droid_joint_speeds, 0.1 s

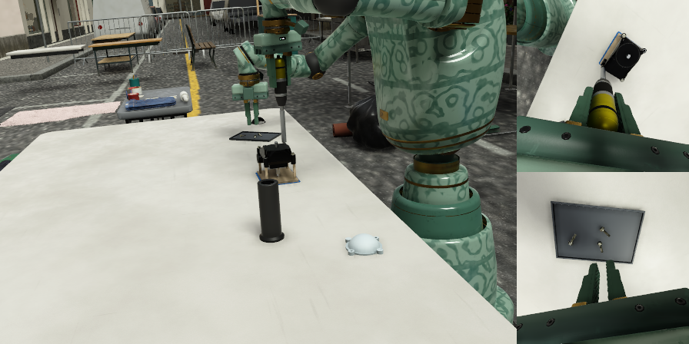R joints 44 42 -33 102 105 -136 12, 484 -297 64, 0 1 -100, -96 28 0, 12. L joints 108 24 -90 105 133 -110 48, 449 57 234, 0 -1 -100, 94 34 0, 31. Torso joints 274. Base. Camera 680 1366 428, -11 -95 -31, -99 14 -8

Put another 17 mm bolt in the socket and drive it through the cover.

[0.00, 0.00, 0.00, 0.00, 0.00, 0.00, 0.00, 0.89, 0.00, 0.02, 0.00, 0.03, 0.00, 0.00, 0.01, 0.81, 0.000, 0.000, 0.000, 0.00]
